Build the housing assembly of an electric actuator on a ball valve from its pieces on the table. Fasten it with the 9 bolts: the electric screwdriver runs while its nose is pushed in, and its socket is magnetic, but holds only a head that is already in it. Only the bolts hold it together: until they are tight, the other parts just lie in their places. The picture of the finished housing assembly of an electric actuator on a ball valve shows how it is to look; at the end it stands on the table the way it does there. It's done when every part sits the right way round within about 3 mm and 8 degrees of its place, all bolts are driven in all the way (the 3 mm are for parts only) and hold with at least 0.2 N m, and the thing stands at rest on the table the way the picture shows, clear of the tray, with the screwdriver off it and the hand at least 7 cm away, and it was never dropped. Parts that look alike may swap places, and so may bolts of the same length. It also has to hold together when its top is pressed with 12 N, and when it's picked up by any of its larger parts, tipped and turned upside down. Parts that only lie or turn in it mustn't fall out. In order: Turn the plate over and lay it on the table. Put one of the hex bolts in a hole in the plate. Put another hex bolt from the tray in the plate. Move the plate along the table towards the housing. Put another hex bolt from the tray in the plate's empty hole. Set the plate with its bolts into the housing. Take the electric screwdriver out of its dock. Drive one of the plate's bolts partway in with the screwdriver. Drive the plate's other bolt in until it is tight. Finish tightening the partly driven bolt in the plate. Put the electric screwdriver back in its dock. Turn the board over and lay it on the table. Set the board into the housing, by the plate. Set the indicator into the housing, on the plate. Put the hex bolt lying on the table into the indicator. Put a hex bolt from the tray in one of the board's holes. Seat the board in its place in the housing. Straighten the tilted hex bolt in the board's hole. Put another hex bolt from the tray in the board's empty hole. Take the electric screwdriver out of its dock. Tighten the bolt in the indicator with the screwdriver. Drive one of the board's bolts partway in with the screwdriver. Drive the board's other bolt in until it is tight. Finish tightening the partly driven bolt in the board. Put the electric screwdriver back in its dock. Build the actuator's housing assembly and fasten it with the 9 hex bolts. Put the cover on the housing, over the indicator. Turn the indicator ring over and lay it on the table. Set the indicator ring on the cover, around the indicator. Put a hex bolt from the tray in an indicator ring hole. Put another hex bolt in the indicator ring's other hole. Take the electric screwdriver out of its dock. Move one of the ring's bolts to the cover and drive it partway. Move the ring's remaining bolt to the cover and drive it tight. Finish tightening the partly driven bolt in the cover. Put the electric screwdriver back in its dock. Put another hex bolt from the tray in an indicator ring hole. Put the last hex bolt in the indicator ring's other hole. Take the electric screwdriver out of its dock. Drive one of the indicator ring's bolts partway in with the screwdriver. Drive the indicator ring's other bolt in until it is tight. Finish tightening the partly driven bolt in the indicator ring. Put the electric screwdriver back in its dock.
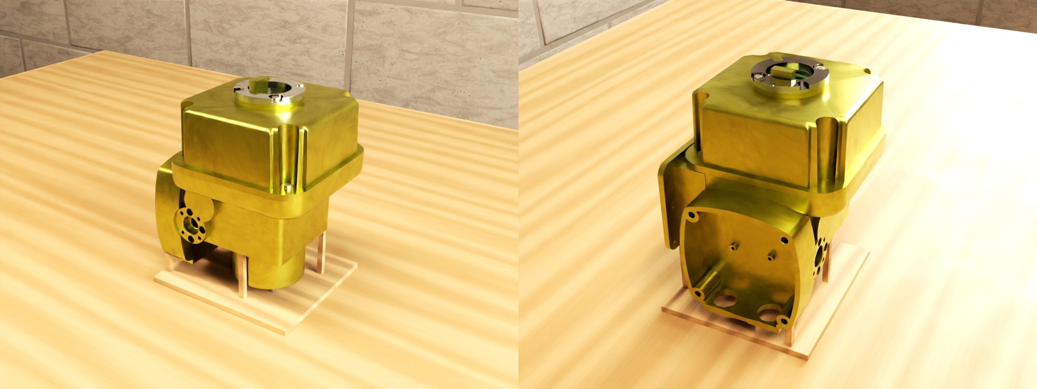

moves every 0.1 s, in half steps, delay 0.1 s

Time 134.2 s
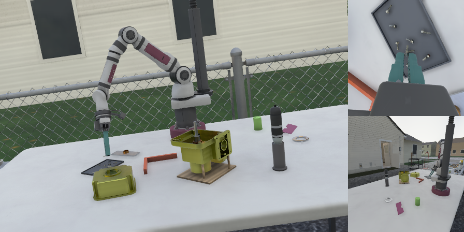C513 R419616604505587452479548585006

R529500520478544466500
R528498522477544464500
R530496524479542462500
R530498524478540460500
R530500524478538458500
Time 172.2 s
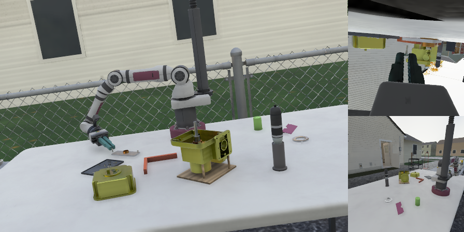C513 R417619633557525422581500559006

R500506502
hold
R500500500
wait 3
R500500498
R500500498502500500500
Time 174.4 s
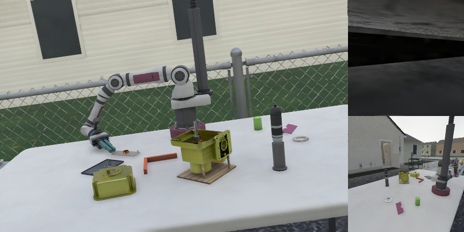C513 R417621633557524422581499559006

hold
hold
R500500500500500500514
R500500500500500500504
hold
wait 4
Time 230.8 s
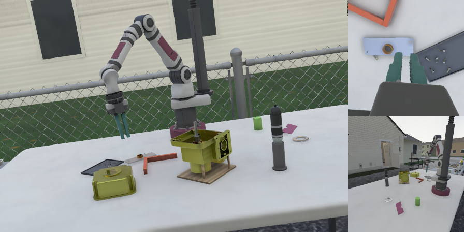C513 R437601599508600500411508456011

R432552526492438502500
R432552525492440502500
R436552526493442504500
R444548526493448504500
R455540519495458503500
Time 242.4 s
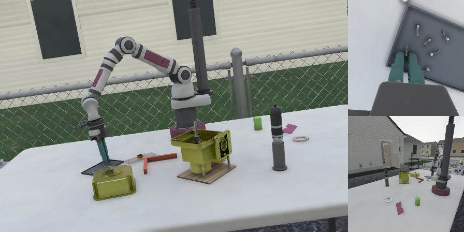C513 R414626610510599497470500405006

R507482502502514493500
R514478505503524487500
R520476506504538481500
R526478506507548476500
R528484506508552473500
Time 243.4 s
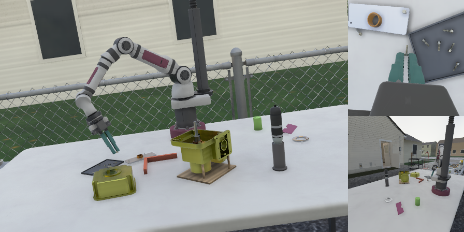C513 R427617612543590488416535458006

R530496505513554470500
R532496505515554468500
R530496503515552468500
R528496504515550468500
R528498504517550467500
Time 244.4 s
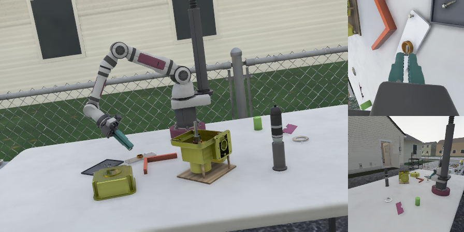C513 R441615614564564458455576547006

R525498502518546463500
R525498502517546461500
R523500503517546459500
R523500503515544459500
R524498505515544459500
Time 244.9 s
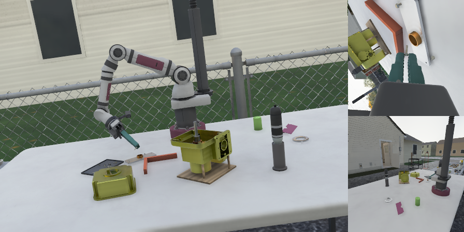C513 R448615614561547437516571569006

R521498503515542459500
R521500503514542457500
R522502505514542456500
R520504506512540456500
R519504504512540454500
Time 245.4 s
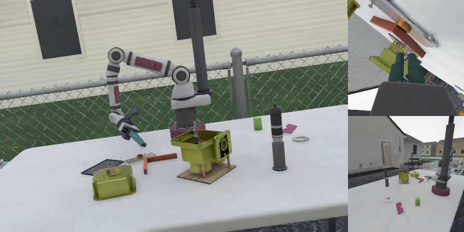C513 R454615615548534419568543559006

R519506504512540454500
R520508506510538454500
R518508506509534459500
R515506503507528468500
R511506502505518476500
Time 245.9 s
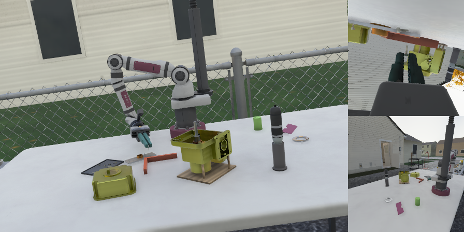C513 R459617617530526408594506532006

R506506501503510485500
hold
R500502502502502500500
hold
R500500500500500500500
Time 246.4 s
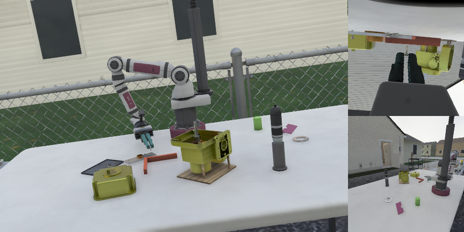C513 R460618617527526407596499527006

hold
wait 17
R500504502500502498500
R499508504
R499510502
R500508500
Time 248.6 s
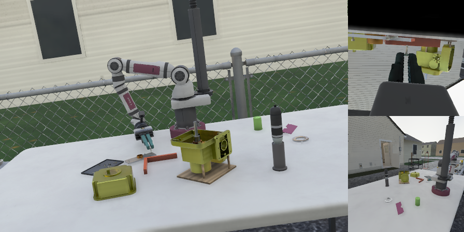C513 R460619617526525407596498527006

hold
hold
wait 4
R498500500500500498500
R498500500501500496500
hold
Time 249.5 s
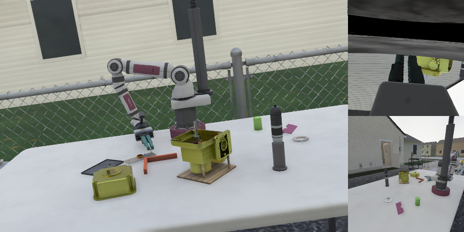C513 R459620617526525407596498527006

hold
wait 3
R500502500
R500506500
R500506500
R500506500
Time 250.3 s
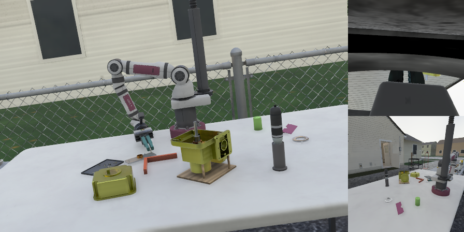C513 R459620617527525407596496527006

hold
R500504500
hold
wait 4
R500500500500500500514
R500500500500500500504
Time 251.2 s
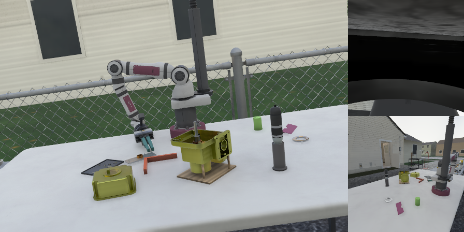C513 R459621617527525407596496527006

hold
hold
hold
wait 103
R500496500
R500490500500500502500
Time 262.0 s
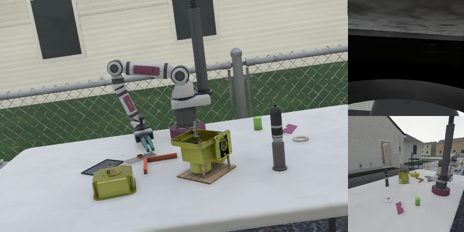C513 R459621617527525407596496527010

R500482498502498508500
R497478495506494515500
R496474493510490524500
R496472491514488534540
R493476489517482543540
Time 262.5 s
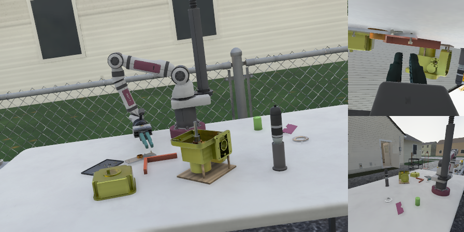C513 R459616616527533410595506531010

R493480489519478547540
R491484490520476549540
R492488492521472546530
R492492492523468544500
R490496492522468542500
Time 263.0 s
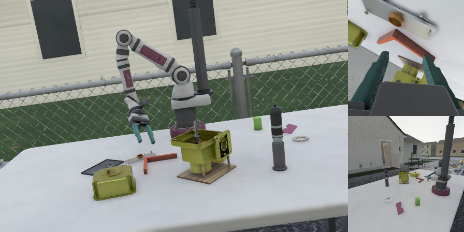C513 R457611613524563427572539557060

R488498493522466540500
R488500493522462540500
R489502490523460538500
R490506492524460533500
R488508495526458531500
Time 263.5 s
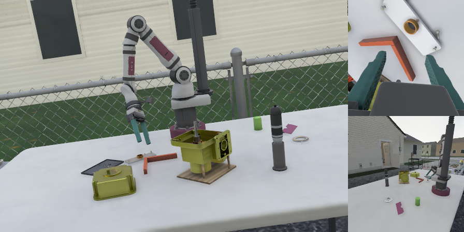C513 R454611611518585451530543585060

R490510494527456528500
R490514492527456528500
R488516493526456525500
R488520495527454520500
R490522494527456518500
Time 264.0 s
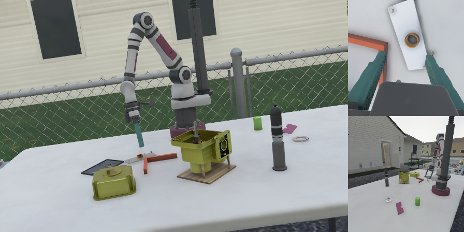C513 R451615610509598481481520596060

R493522496524462515500
R493520498521470511500
R494516499514480507500
R496510501507488504500
R498504500
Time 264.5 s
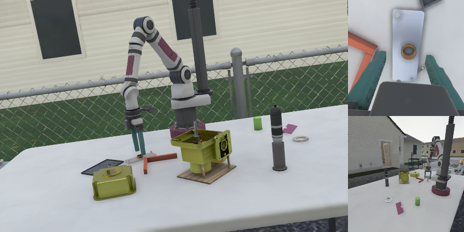C513 R449620609501600500454500589060

hold
hold
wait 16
R500502500
R498510499
R497518495498500500500
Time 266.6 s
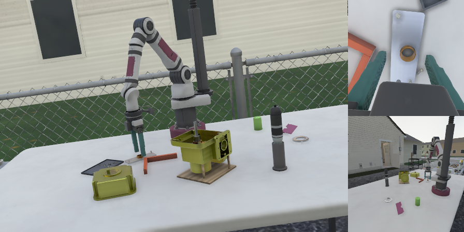C513 R449622609500600502452499588060

R499518496
R500516500
R500512500
R500510500
hold
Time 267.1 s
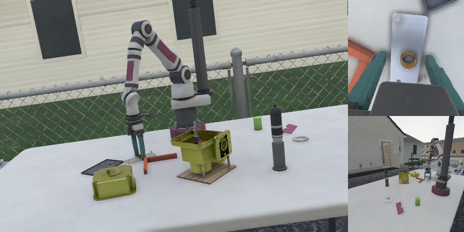C513 R449626608500600501452499588060

R500502500500500500460
R500500500500500500460
R500500500500500500460
hold
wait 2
R500498500500500500460
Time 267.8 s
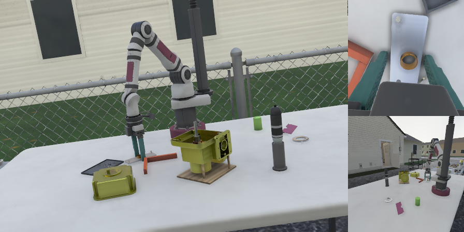C513 R449626608500600501452499588049

R500500500500500500490
R500500500500500500490
R500500500500500500490
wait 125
R500498500
R500494500
R501488498500498500500
R505478495500494500500
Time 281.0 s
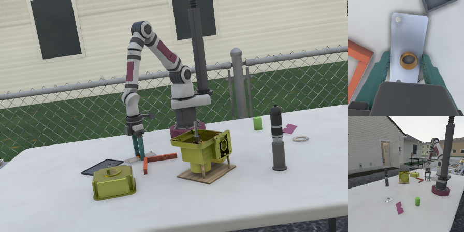C513 R449626608500600501452499588046

R514464488500488500500
R522448478500480498500
R530436470501472498500
R540426460501464498500
R548422453501460496500
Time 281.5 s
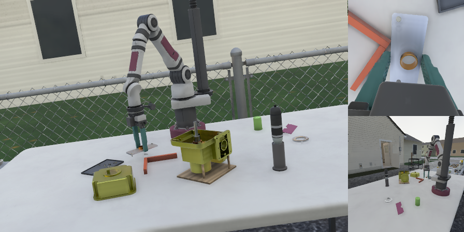C513 R454612603500600501436499577046

R552424451501456496500
R551430447499452496500
R551434445499452496500
R553440446499452496500
R553446448501450494500
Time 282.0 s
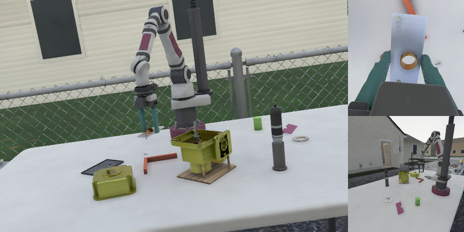C513 R468592589501600502410500543046

R553450446501450494500
R553454446499452496500
R553460448499452496500
R553464448499450496500
R553470446499450496500
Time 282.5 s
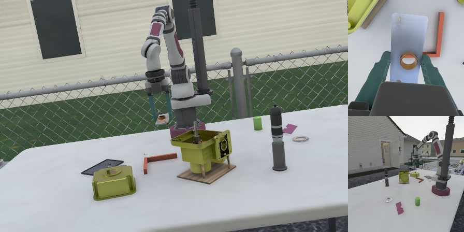C513 R483579575503600504400503498046

R553474446499452496500
R553480446499452496500
R554486444499450494500
R553494446499452494500
R550502449497454497500
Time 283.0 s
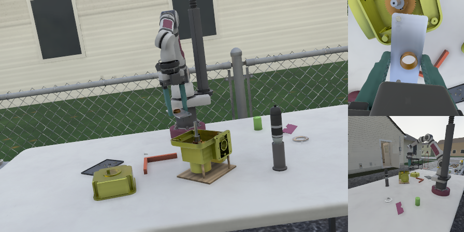C513 R496574562504600506410506457046

R545506454497458497500
R539510464499464496500
R528512473499474496500
R516510482498484499500
R508506490498492499500
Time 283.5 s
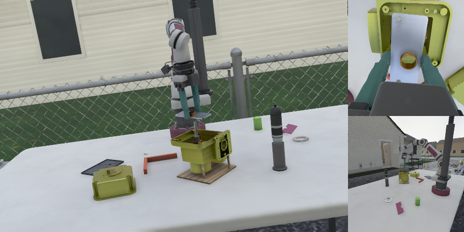C513 R508576551505600508432509427046

hold
hold
hold
hold
hold
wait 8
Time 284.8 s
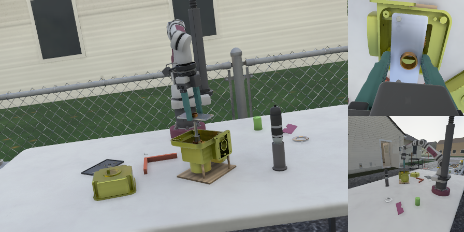C513 R509576550505600507433509426046

hold
hold
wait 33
R500504498
R499526496500498500500
R497548497498498500500
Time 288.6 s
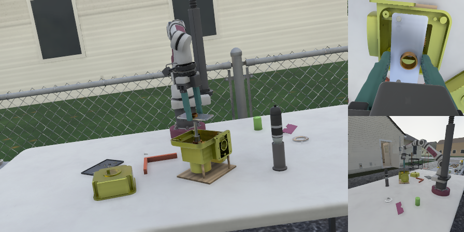C513 R509577550505600507433509426046

R497554497
R500548498
R500536500
R500526500
R500514500
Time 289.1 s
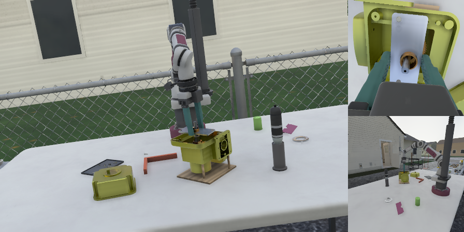C513 R508589549505600506434508425046

hold
hold
hold
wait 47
R500502502
R500504502
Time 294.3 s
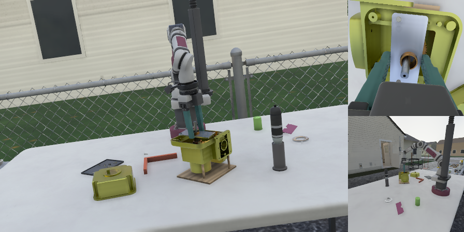C513 R508591549505600506434508425046

R500504500
hold
R500502500
hold
R502502501
R502502501499500502500
hold
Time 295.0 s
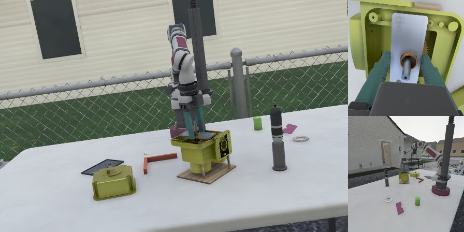C513 R509592550504600506434507425046

R500500500497500503500
R500502500495500505500
R500502500494500508500
R500502500493502506500
R500502500495502503500
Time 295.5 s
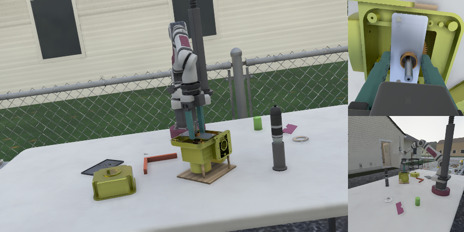C513 R509593550500600501434501425046

R500504500
hold
hold
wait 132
R500504502
hold
